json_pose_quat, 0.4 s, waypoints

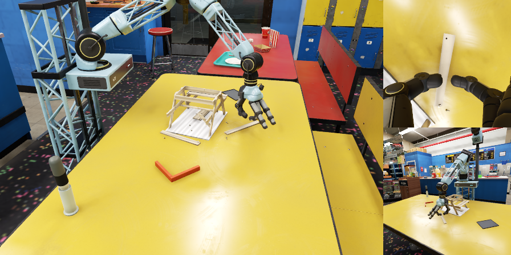R 819 -11 49, 2 -4 -100, 74 -67 5, 14, tips 0 -21 158, 30 125 157, 0 17 160, -30 124 157. Base. Camera 730 -1325 729, -13 86 -49, 99 14 -1
{"arm": {"position": [0.819, -0.011, 0.049], "rotation": [0.025, 0.914, 0.404, 0.001], "gripper": 0.014, "thumb": [0.000, -0.021, 0.158], "index": [0.030, 0.125, 0.157], "middle": [0.000, 0.017, 0.160], "ring": [-0.030, 0.124, 0.157]}, "base": [0.000, 0.000, 0.000]}

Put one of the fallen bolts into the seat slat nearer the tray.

{"arm": {"position": [0.781, -0.069, 0.047], "rotation": [-0.005, 0.834, 0.550, 0.031], "gripper": 0.000, "thumb": [0.000, -0.004, 0.149], "index": [0.030, 0.115, 0.164], "middle": [0.000, -0.007, 0.145], "ring": [-0.030, 0.114, 0.165]}}
